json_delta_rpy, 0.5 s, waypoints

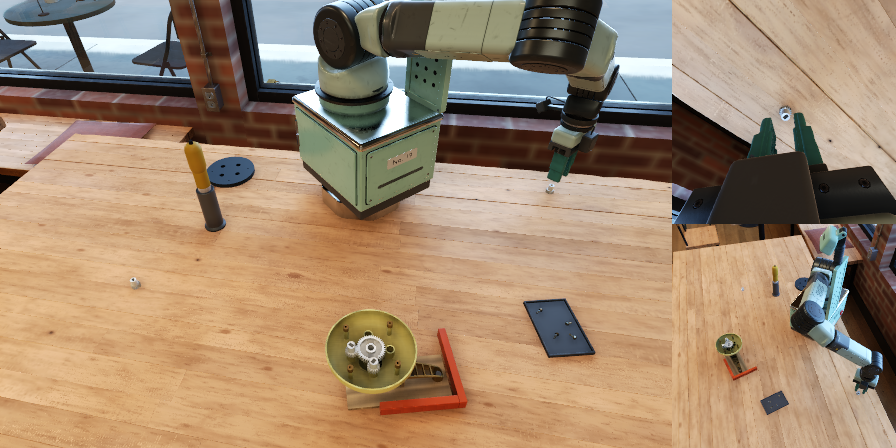R -371 261 59, 0 0 -100, 99 13 0, 24. Camera 496 680 667, -39 -63 -67, -83 55 -4

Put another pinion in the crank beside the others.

{"arm": {"position": {"x": 0.7, "y": 0.5, "z": -33.1}}}
